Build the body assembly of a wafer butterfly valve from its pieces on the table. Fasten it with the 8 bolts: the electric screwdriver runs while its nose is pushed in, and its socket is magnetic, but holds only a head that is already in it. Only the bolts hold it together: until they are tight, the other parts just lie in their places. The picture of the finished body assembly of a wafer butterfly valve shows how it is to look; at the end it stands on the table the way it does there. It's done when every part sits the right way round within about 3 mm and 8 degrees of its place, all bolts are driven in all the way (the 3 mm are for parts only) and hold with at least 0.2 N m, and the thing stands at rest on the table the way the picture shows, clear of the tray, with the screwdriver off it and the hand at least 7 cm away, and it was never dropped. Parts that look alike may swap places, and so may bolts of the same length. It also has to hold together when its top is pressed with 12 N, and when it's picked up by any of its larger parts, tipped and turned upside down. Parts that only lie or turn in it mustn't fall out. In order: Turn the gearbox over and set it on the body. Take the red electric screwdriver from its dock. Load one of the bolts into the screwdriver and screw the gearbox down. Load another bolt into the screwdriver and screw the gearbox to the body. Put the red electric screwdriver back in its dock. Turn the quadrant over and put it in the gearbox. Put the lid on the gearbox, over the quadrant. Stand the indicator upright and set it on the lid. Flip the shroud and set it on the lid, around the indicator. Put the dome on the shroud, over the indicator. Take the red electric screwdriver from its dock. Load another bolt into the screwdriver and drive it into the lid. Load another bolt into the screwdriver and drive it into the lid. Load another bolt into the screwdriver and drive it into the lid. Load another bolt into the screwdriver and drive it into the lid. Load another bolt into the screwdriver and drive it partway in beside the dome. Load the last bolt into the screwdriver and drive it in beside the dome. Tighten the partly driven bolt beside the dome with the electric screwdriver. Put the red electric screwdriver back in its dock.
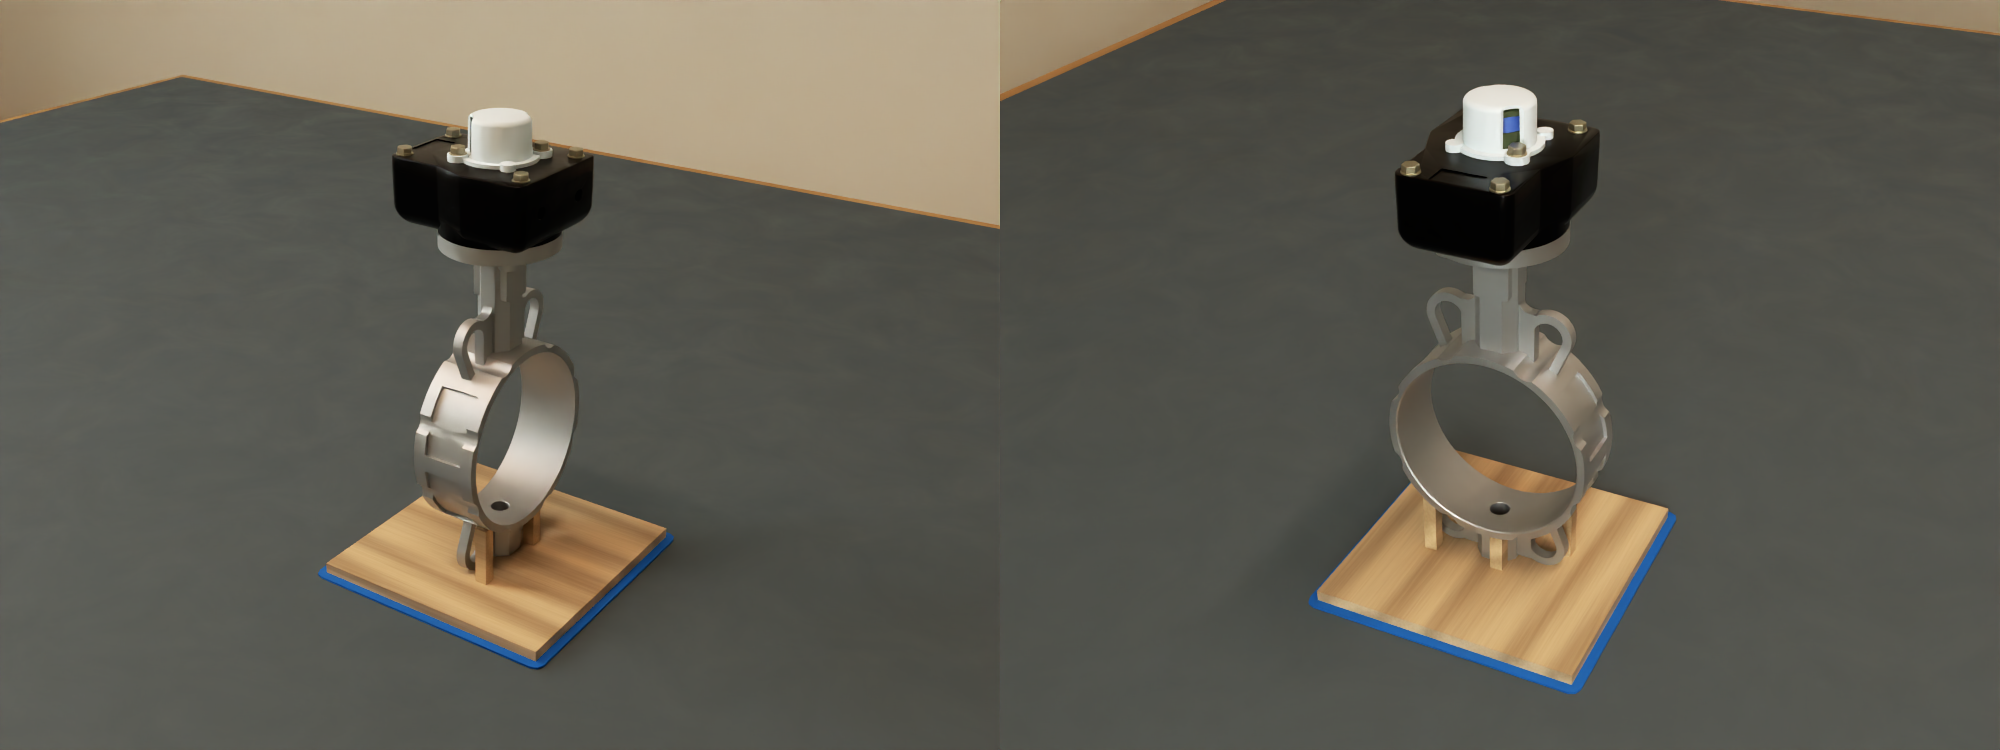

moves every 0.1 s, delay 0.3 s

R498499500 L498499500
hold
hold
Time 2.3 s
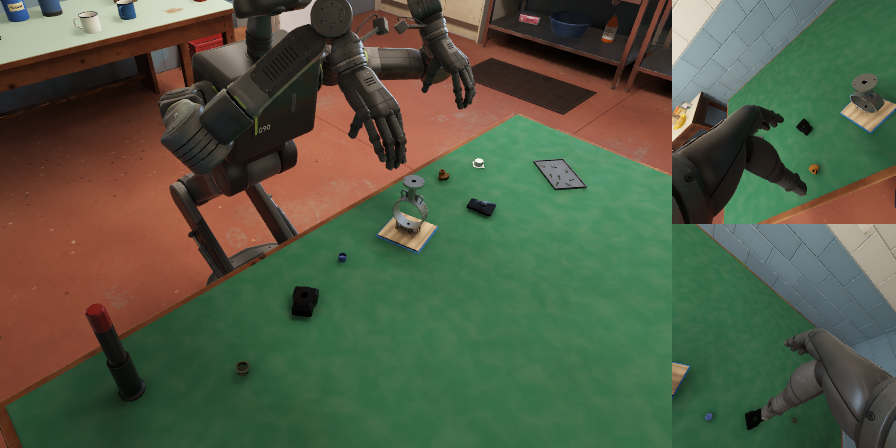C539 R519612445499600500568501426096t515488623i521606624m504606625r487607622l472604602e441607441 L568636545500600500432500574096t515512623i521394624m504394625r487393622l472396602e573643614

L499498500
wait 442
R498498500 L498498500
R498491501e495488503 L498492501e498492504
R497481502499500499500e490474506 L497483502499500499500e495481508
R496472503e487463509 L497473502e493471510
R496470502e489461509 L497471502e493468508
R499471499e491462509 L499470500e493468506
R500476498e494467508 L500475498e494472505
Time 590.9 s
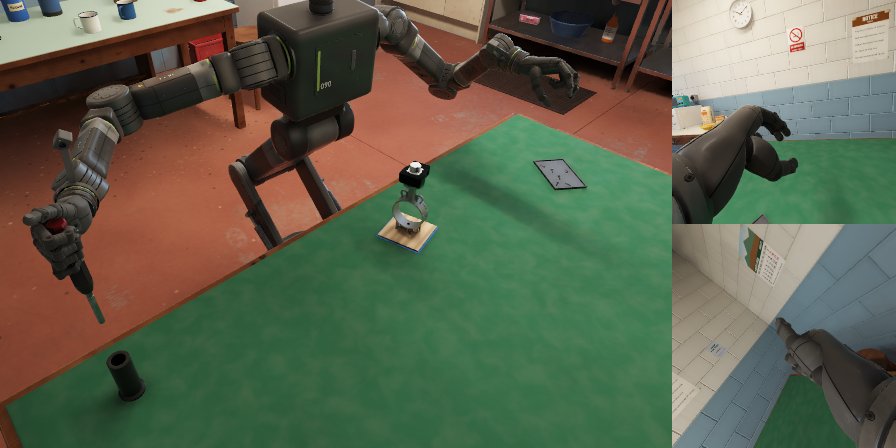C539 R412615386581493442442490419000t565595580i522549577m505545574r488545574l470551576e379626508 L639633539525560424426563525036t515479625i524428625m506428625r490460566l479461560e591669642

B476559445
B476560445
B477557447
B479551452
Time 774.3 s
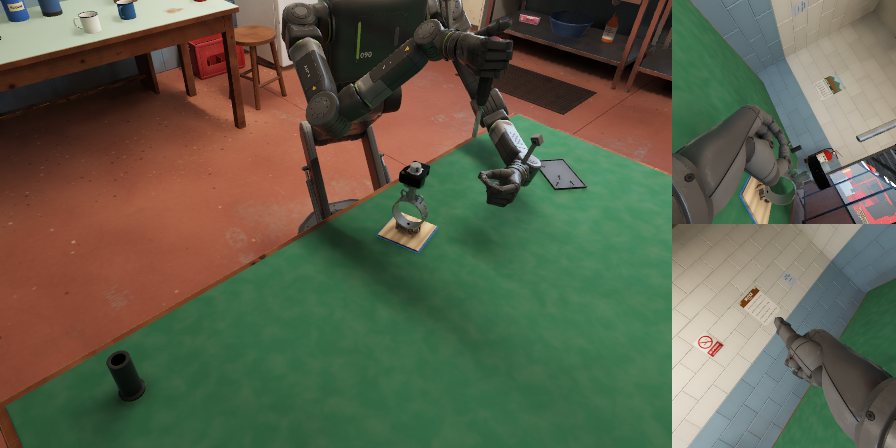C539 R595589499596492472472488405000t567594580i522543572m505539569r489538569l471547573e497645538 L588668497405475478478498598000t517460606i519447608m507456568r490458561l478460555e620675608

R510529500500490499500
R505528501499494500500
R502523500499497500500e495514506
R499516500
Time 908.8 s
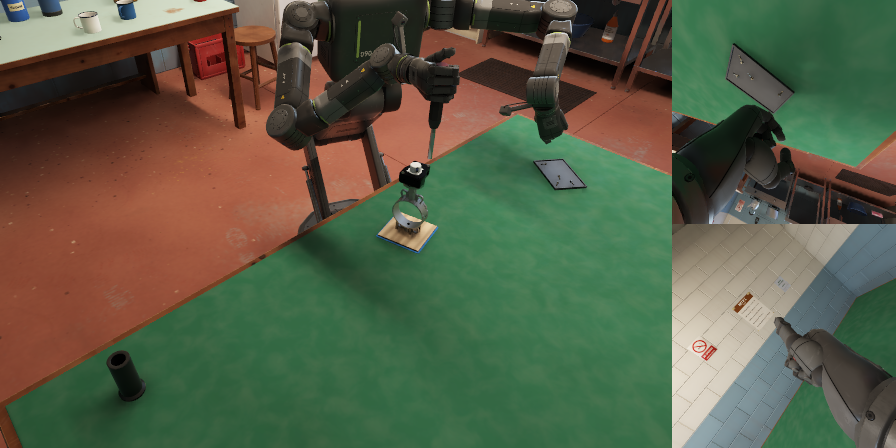C539 R570600496595492471470487405000t566595580i522541571m505537568r489536567l471547573e471656540 L656677585536536586471417547004t517467607i518440608m507457574r490460566l478461559e659614623

L506498496522535525500
L505502495521535526500
L505504494521534526500
L504507494520534527500e497500492
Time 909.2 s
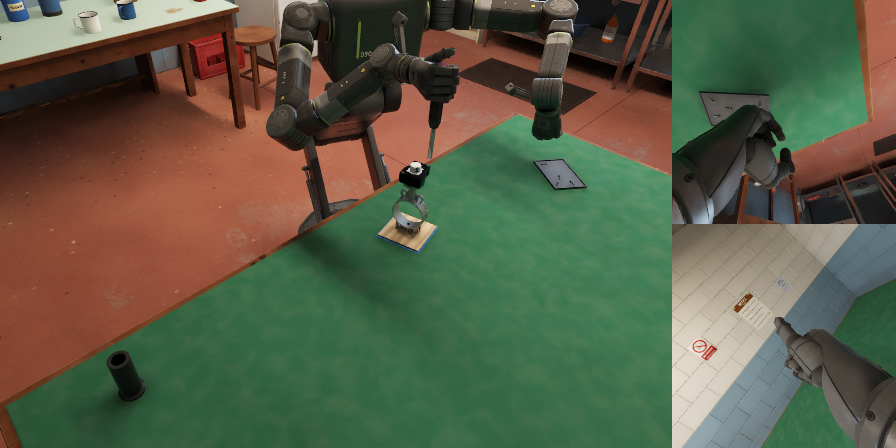C539 R570600496595492471470487405000t566595580i522541571m505537568r489536567l471547573e471656540 L660674584565527571520404519004t517467607i518440608m507457574r490460566l478461559e658612620

L503509493519534527500
L501511493517533528500
L500514493517533529500
L499515493515532528500
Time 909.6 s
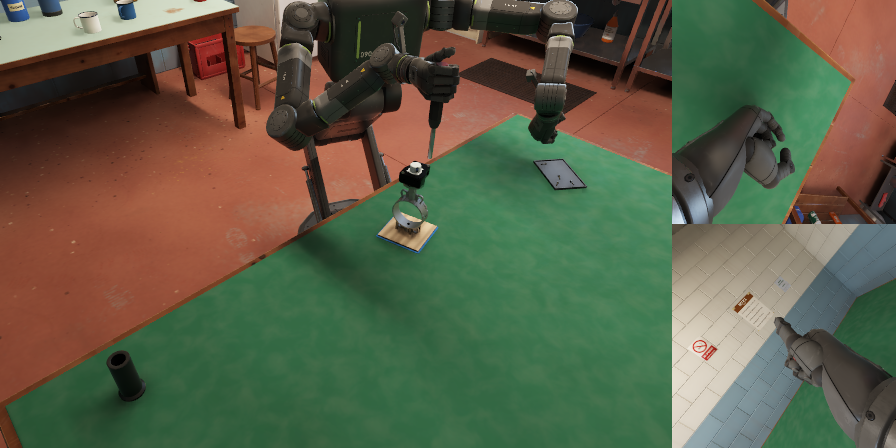C539 R570600496595492471470487405000t566595580i522541571m505537568r489536567l471547573e471656540 L663677580581538545552419474004t517467607i518440608m507457574r490460566l478461559e657613618

L497516492514532528500
L495517493514532529500
L493518494513531529500e497504493
L493518495511529528500
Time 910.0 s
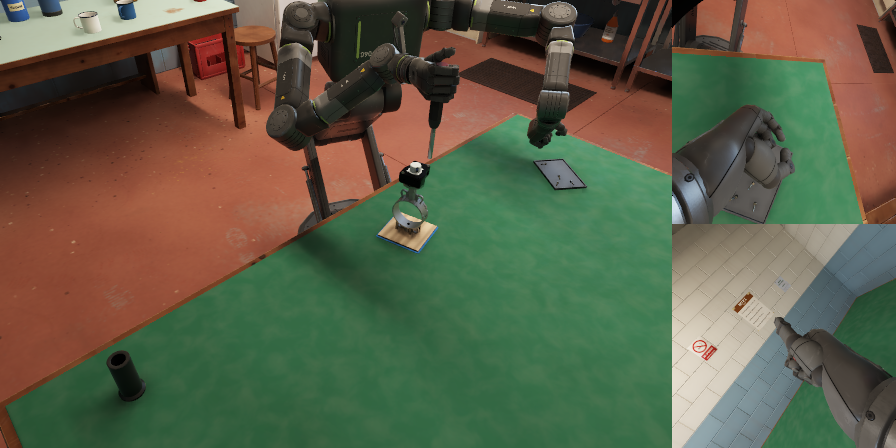C539 R570600496595492471470487405000t566595580i522541571m505537568r489536567l471547573e471656540 L663684576575563519557452433004t517467607i518440608m507457574r490460566l478461559e656615615

L492517496510527526500
L492515497508524523500
L492511498506520519500
L493508499504515514500
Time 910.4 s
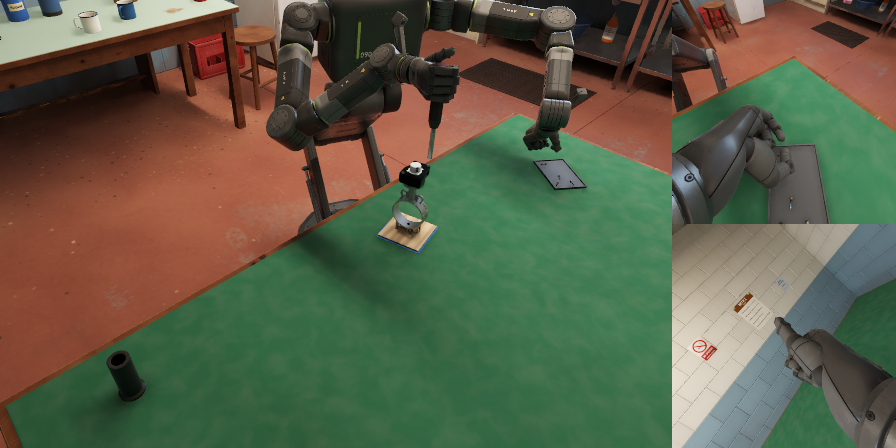C539 R570600496595492471470487405000t566595580i522541571m505537568r489536567l471547573e471656540 L660692573550587505534485407004t517467607i518440608m507457574r490460566l478461559e655617613

L494506499503511511500
L497503500502506507500
hold
L499499501
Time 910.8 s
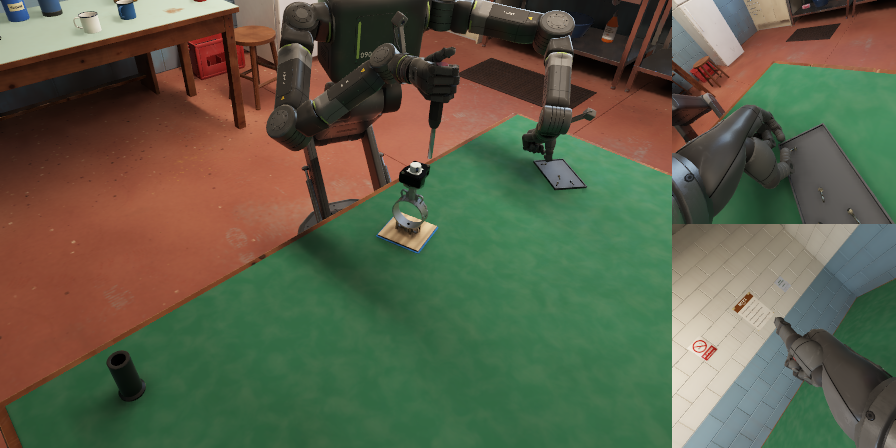C539 R570600496595492471470487405000t566595580i522541571m505537568r489536567l471547573e471656540 L657698571525597502508500400004t517467607i518440608m507457574r490460566l478461559e655619612

hold
hold
hold
hold
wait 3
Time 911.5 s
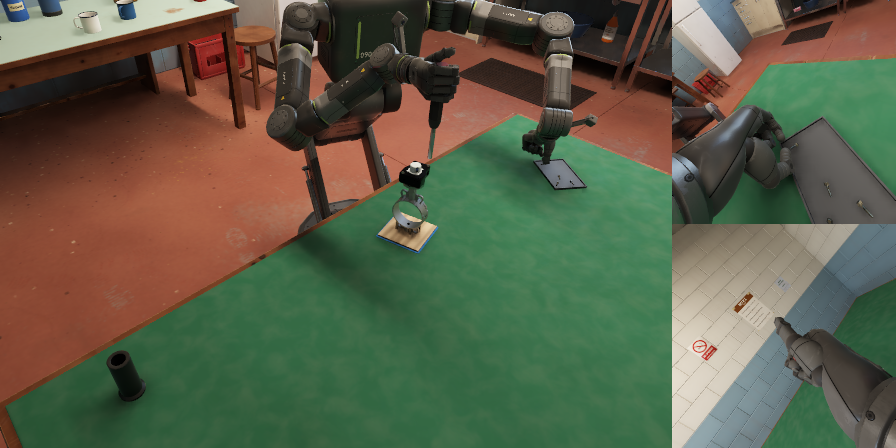C539 R570600496595492471470487405000t566595580i522541571m505537568r489536567l471547573e471656540 L656700571519598503503503400004t517467607i518440608m507457574r490460566l478461559e655620611

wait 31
L499497501
L499490501
L497480500
L489469497e501485500
L479462493500499500500e498479495
L468462489e494476487
L460466486500499501500e489476481
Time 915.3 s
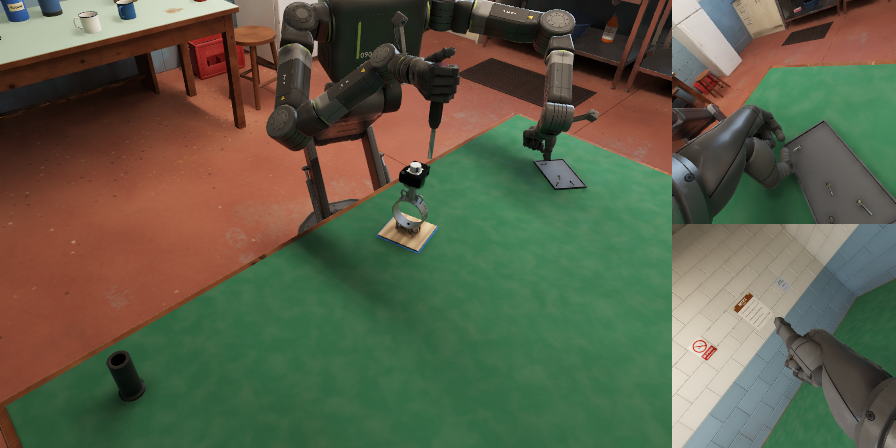C539 R570600496595492471470487405000t566595580i522541571m505537568r489536567l471547573e471656540 L655695571519598503503502400004t517467607i518440608m507457574r490460566l478461559e655619612

L457472486e486478477
L459475487500500500500
L464482490
L469484490500501500500e486488482
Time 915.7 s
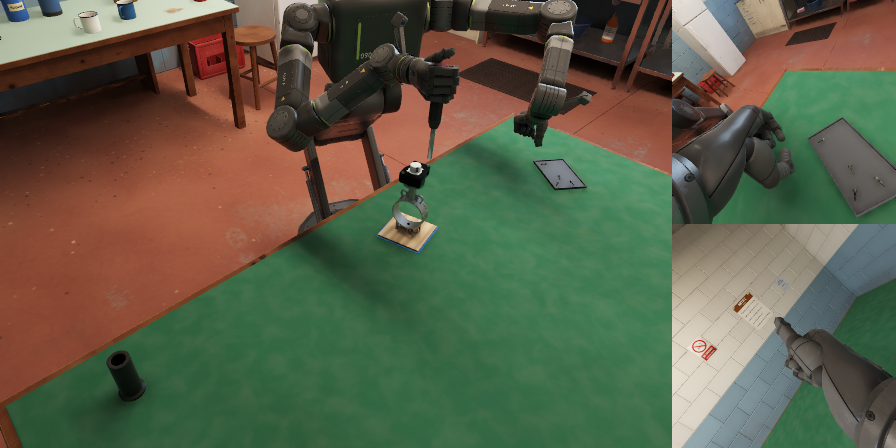C539 R570600496595492471470487405000t566595580i522541571m505537568r489536567l471547573e471656540 L642680566518598503504502400004t517467607i518440608m507457574r490460566l478461559e653610608

L476488493e485484483
L483491495
L490495498500500500500
hold
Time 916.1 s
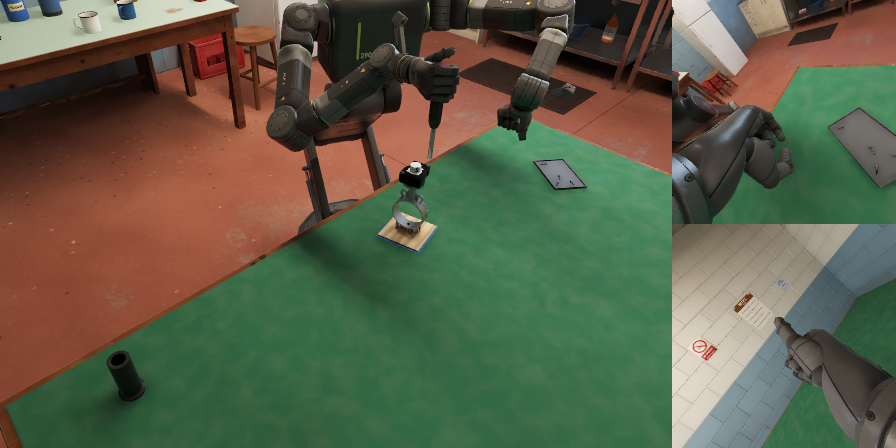C539 R570600496595492471470487405000t566595580i522541571m505537568r489536567l471547573e471656540 L628674561519598503503502400004t517467607i518440608m507457574r490460566l478461559e648604600

hold
hold
hold
hold
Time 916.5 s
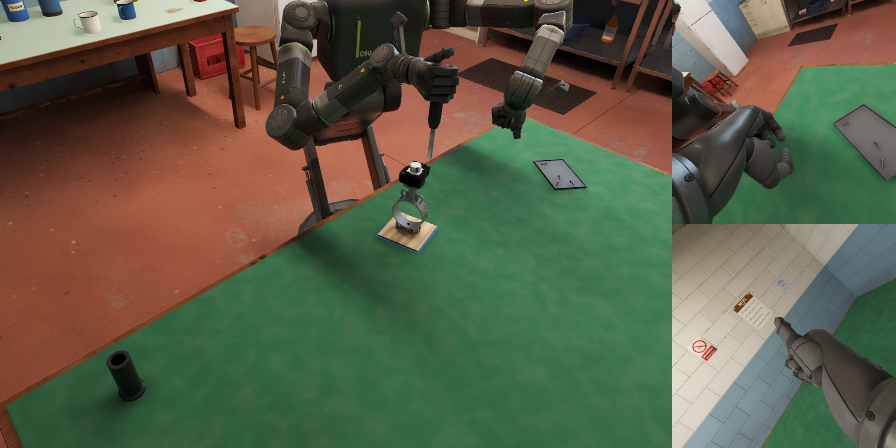C539 R570600496595492471470488405000t566595580i522541571m505537568r489536567l471547573e470656540 L625672560519598503502502400004t517467607i518440608m507457574r490460566l478461559e645601597

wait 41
L503498502
L508498504500499499500
L517504506500496499500
L524513509500494500500
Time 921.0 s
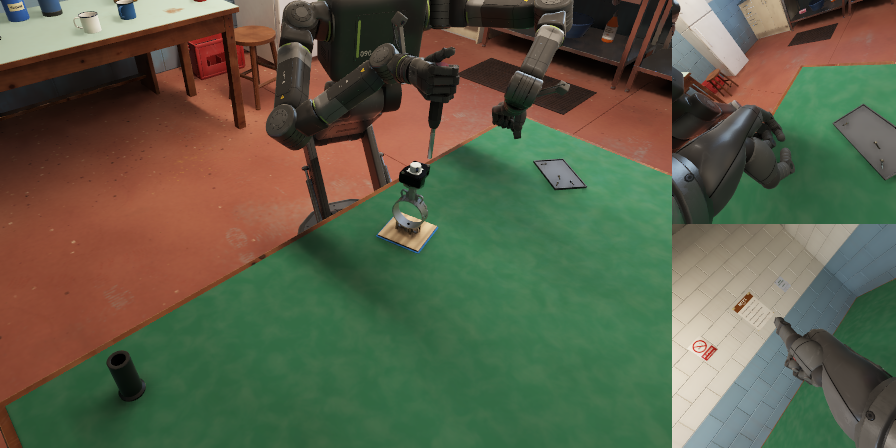C539 R570600496595492471470487405000t566595580i522541571m505537568r489536567l471547573e471656540 L625672560519598503502502400004t517467607i518440608m507457574r490460566l478461559e645601597

L530522511500492500500e510510512
L533526511500491500500
L535527511500490500500
L534526511500489500500
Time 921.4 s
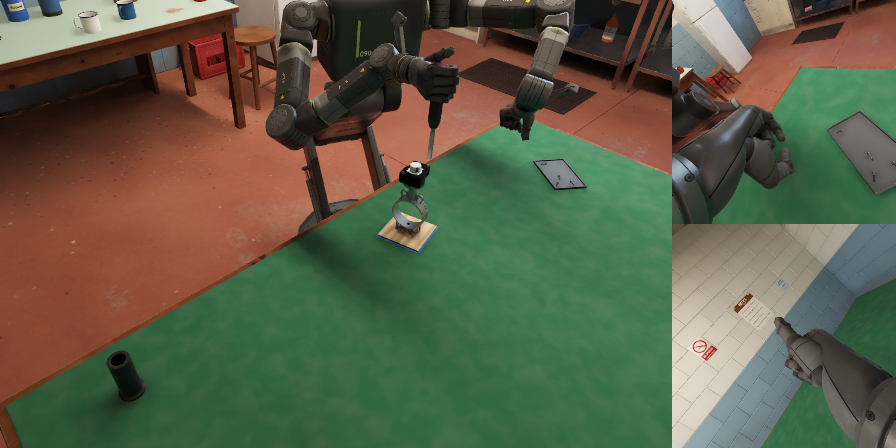C539 R570600496595492471470487405000t566595580i522541571m505537568r489536567l471547573e470656540 L633675563519598504508503400004t517467607i518440608m507457574r490460566l478461559e648603601

L531525511500490500500
L527524510499492499500
L521522507499495499500e502510501
L514520505500496499500
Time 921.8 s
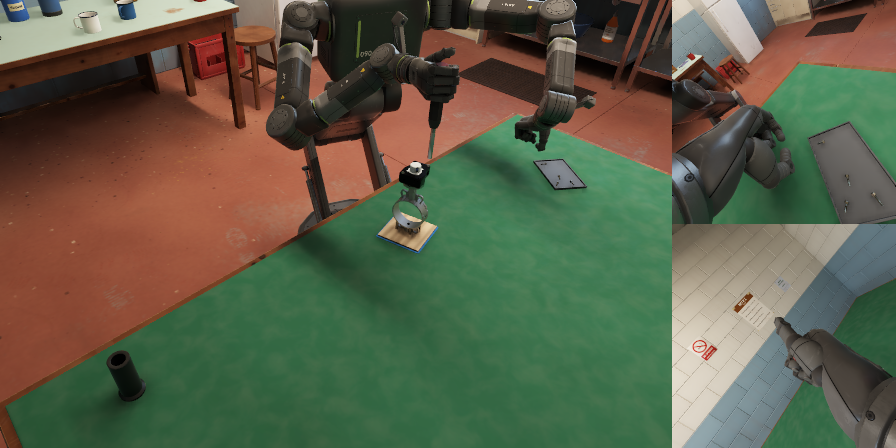C539 R570600496595492471470487405000t566595580i522541571m505537568r489536567l471547573e471656540 L645685567518598507521503402004t517467607i518440608m507457574r490460566l478461559e652608606

L507516502500498500500
L502513501
L500508501
L499503501
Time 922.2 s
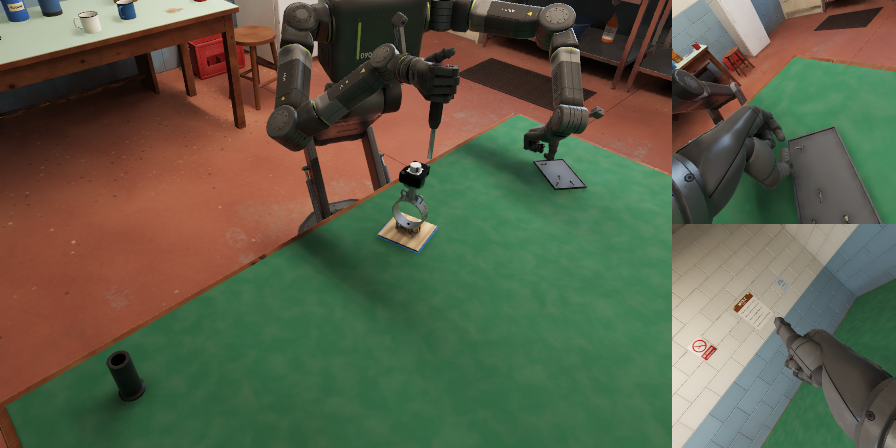C539 R570600496595492471470487405000t566595580i522541571m505537568r489536567l471547573e471656540 L655696570518598509530503405004t517467607i518440608m507457574r490460566l478461559e653613607

hold
hold
hold
hold
hold
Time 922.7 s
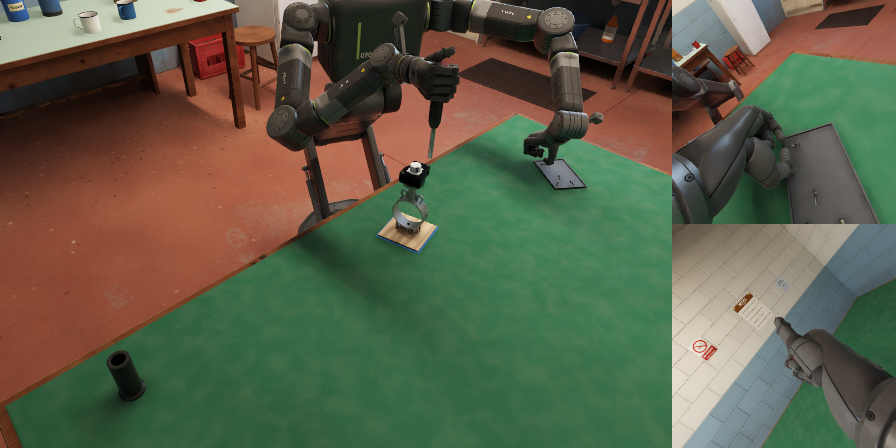C539 R570600496595492471470487405000t566595580i522541571m505537568r489536567l471547573e471656540 L656700570517598508530503405004t517467607i518440608m507457574r490460566l478461559e652616606

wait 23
L500500501500501500500
L502502502501506500500
L504505504502510500500
L503508504502512500500
L502509503502511500500
L501507502501507500500
L500503501
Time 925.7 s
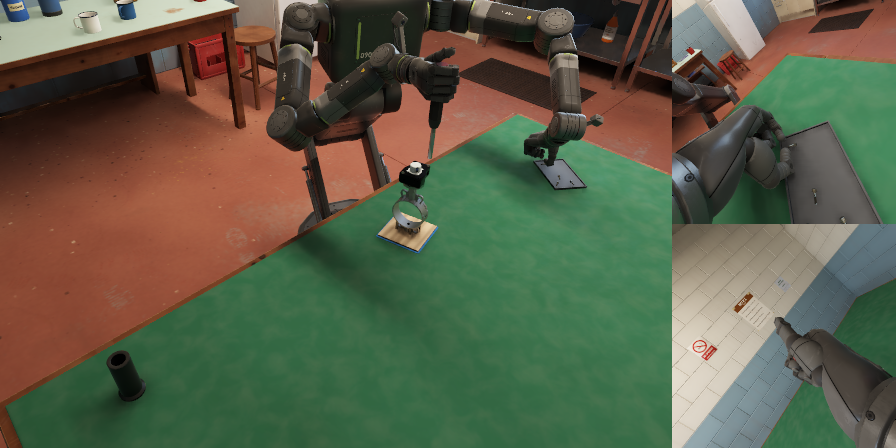C539 R570600496595492471470487405000t566595580i522541571m505537568r489536567l471547573e471656540 L657701570518598508523504403004t517467607i518440608m507457574r490460566l478461559e652616606

L499502501
Lt500499500
L499500499t500497499i500502499m500500499r500500499
L499500498t500496498i500503498m500500497r500500497l500500498
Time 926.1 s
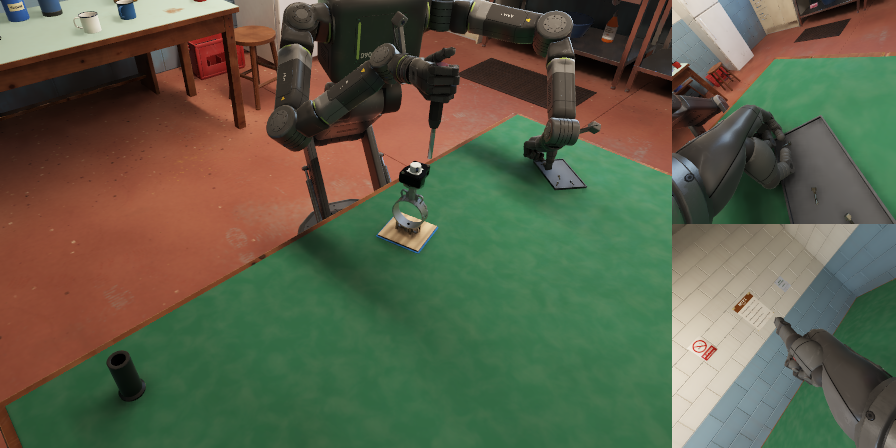C539 R570600496595492471470487405000t566595580i522541571m505537568r489536567l471547573e471656540 L658704571518598508513506401004t517467607i518440608m507457574r490460566l478461559e652618605

L499500498i500504498l501500497
L499499498m500500497r500500497
L500499497m500500497r500500497l501499498
Lt500499500i500501500m500500497r500500497l500500498
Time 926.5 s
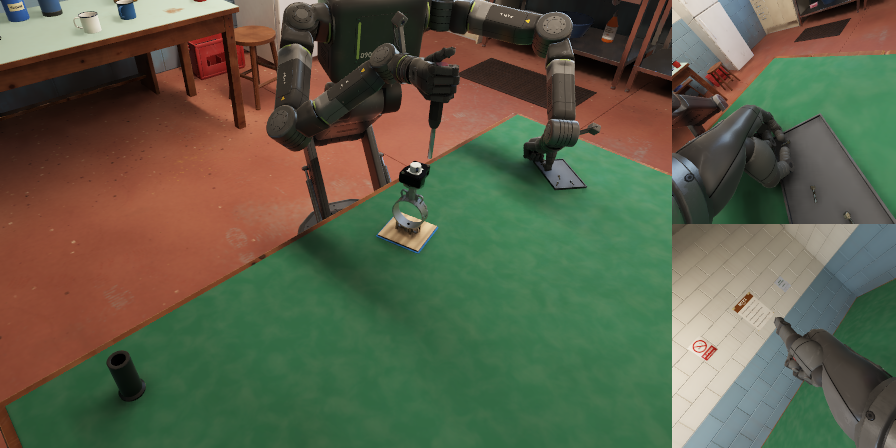C539 R570600496595492471470487405000t566595580i522541571m505537568r489536567l471547573e471656540 L658705571518598508513506401002t518465606i518440607m507457573r490460566l478461559e651618604

L499499498i500501500m500500497r500500497l500500498
L499499498t500499500i500501500m500500497r500499497l500500498
L499499498t500498500i500501500m500500497l500499498
Li500501500m500499498
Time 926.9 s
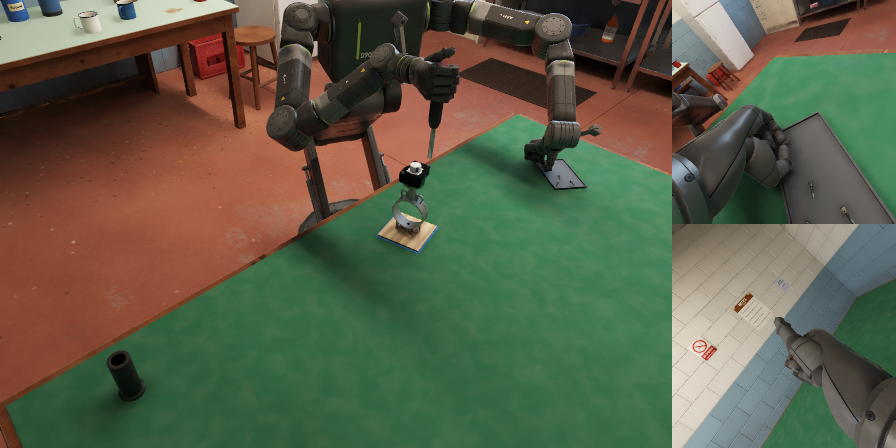C539 R570600496595492471470487405000t566595580i522541571m505537568r489536567l471547573e471656540 L658705570518598508513506401000t518462605i519444606m507457569r490460561l479460555e651619604

Li500501500m500499498r499499499l500499499
Lt500502502i500498502m500500502r499499501l500500501
Lt500503502i500498502m499501508r500501507l500502506
L499499501m499501509r500501507
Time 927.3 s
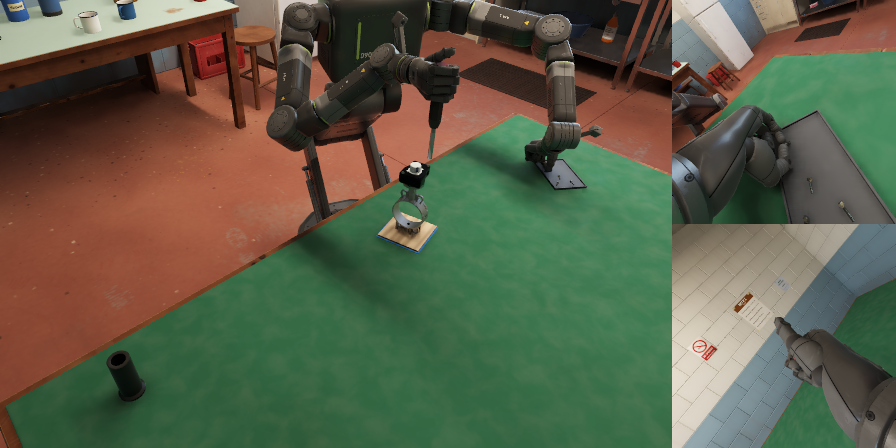C539 R570600496595492471470487405000t566595580i522541571m505537568r489536567l471547573e471656540 L658706569518598508513506401000t518461605i519445606m507456565r491459558l479459553e650619603

L499500501t500503502m500500506
Lr500500502
L500501501t499503502m500500501l500500501
Lm500500501r500500501
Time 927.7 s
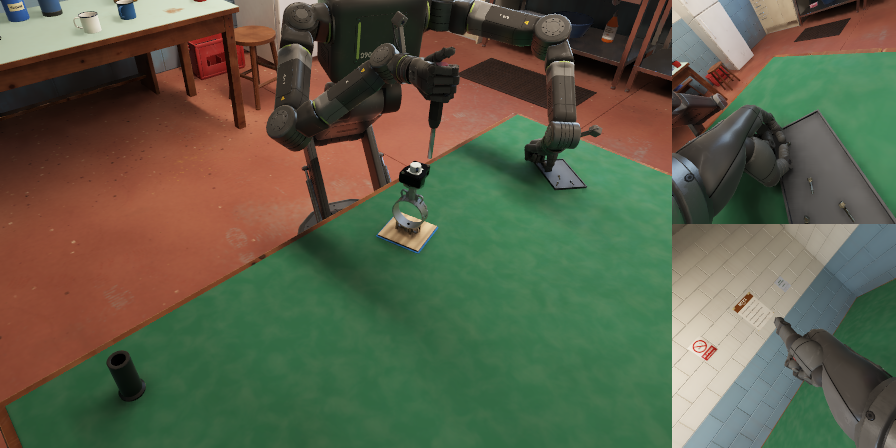C539 R570600496595492471470487405000t566595580i522541571m505537568r489536567l471547573e471656540 L658705569518598508513506401000t518461605i519443608m506457570r490460562l478461556e650619603

Lt499504503
hold
Lt500503503i500501500
Lt500497501i500505500
hold
Lt500497501i500505500
Lt500501500i500501499
L499501502t500499499i500503498m500500499r500500499l501500499
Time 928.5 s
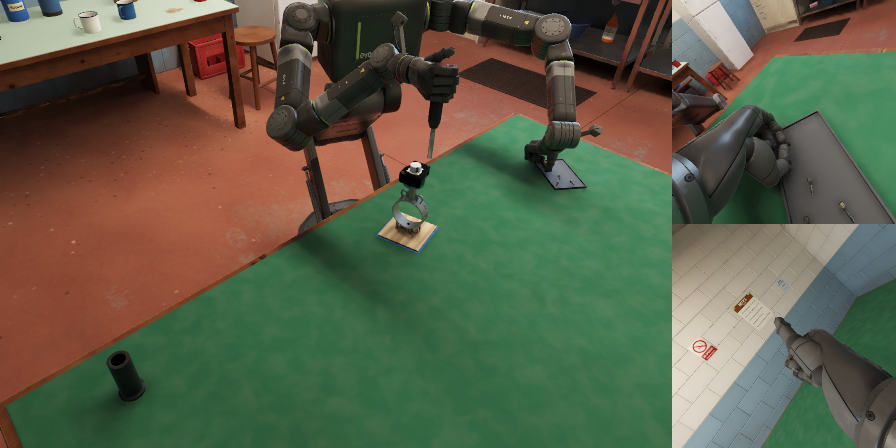C539 R570600496595492471470487405000t566595580i522541571m505537568r489536567l471547573e471656540 L658705569518598508513505401000t518461606i519444608m506457574r490460566l478461559e650619603

Lt501498498i501504497m500500497r500500497l501500497
hold
Lm500500497r500500497
Lt500497499m500500497r500500497l500500498
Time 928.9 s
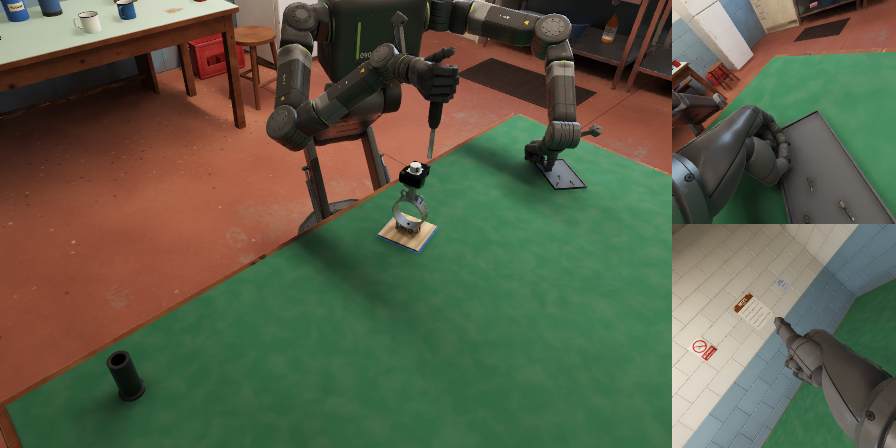C539 R570600496595492471470487405000t566595580i522541571m505537568r489536567l471547573e471656540 L658705569518598508513505401000t518460606i519447608m506457574r490460566l479461559e650619603

Li500503499m500500497l500500498
Lm500500497r500500497l500499498
Lm500500497l500499498
L500496501t500498500i500502499m500500497r500499498e499496498
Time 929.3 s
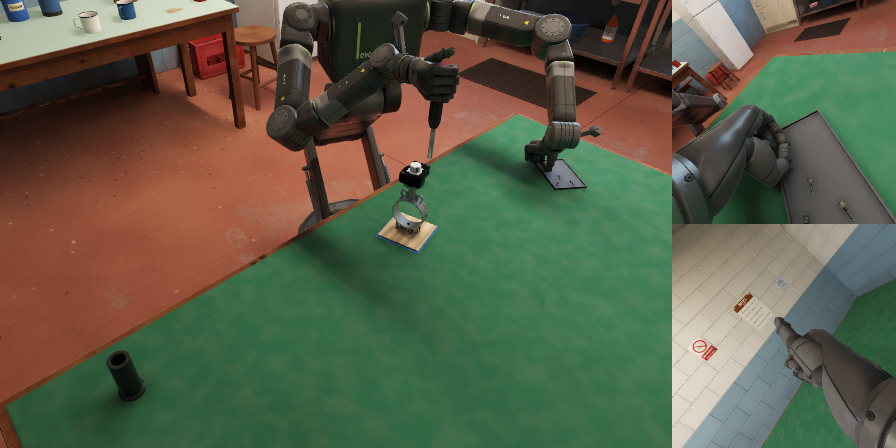C539 R570600496595492471470487405000t566595580i522541571m505537568r489536567l471547573e471656540 L658705569518598508513505401000t518460605i519447607m507457570r490460562l479461556e650619603

L500491501m500499498l500499499
L499487501m500499500r500498499
L498487501r500499500
L499490501i500501499l500500501
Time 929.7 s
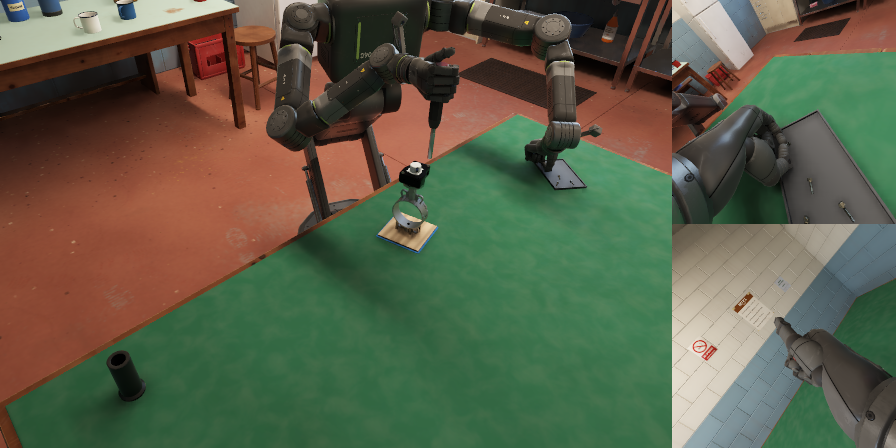C539 R570600496595492471470487405000t566595580i522541571m505537568r489536567l471547573e471656540 L658705569518598508513506401000t518460606i519447608m507457566r490460559l479460554e650619603

Lm500500501r500500501
Lt500499499r500500501
Lt500498499i500502499m500501501
Lr500500501l501500501
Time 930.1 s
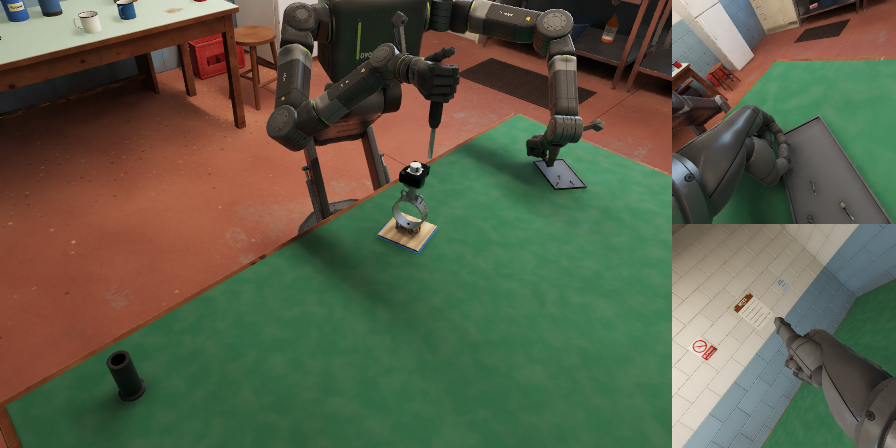C539 R570600496595492471470487405000t566595580i522541571m505537568r489536567l471547573e471656540 L658701569518598508513505401000t518460606i519447608m507456566r490458559l478459553e651616604

Lm500500501
hold
hold
hold
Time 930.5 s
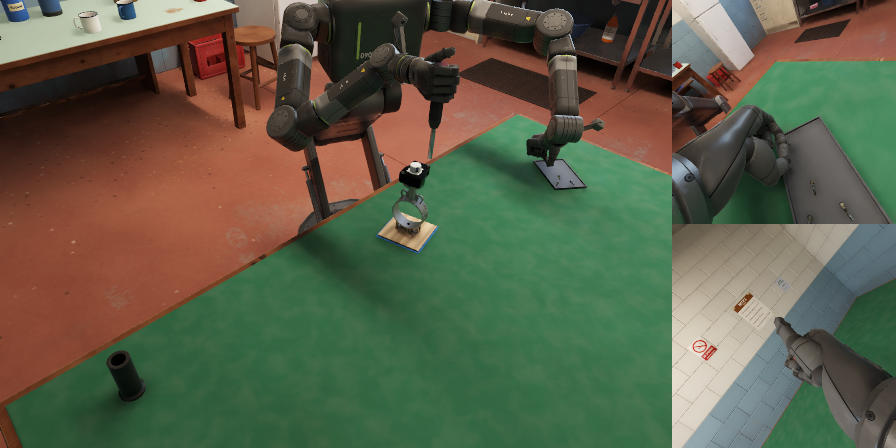C539 R570600496595492471470487405000t566595580i522541571m505537568r489536567l471547573e471656540 L658701569518598508513506401000t518460606i519447608m507456568r490458560l479459555e651616604

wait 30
Li500502500
hold
hold
hold
hold
R500493501 L498493500
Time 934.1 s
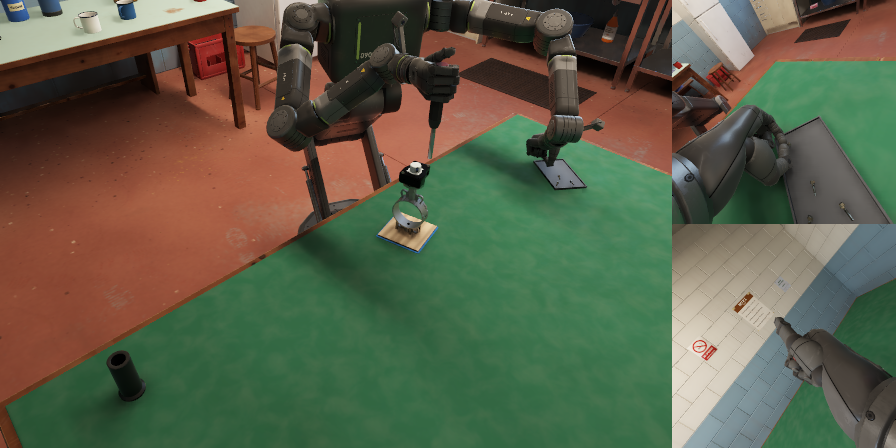C539 R570600496595492471470487405000t566595580i522541571m505537568r489536567l471547573e471656540 L658701569518598508513506401000t517460606i519447608m507456568r490458560l479459555e651616604

R502486501 L497486499499501500500
R511480502 L493481495496504499500
R524477503501500501500e528482491 L489481491492507499500
R535479504 L484484488489510499500t501497499
